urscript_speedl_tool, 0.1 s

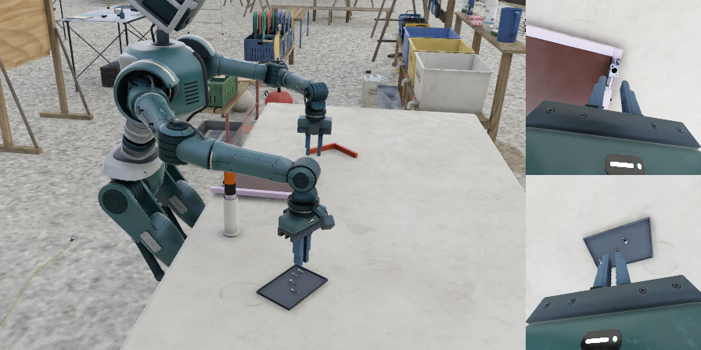R 92 659 1015, 1 100 0, -71 1 -71, 9. L 176 655 1659, 0 100 0, 98 0 -17, 26. Base. Camera 738, 0 41 91, 100 -1 0

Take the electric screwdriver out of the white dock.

speedl(in_tool([-0.001, 0.002, -0.003, 0.00, 0.00, 0.00]), a=5) # right
rq_move(233) # right
speedl(in_tool([0.001, 0.002, -0.020, 0.00, 0.00, 0.00]), a=5) # left
rq_move(194) # left
set_base([0.000, 0.000, 0.00])
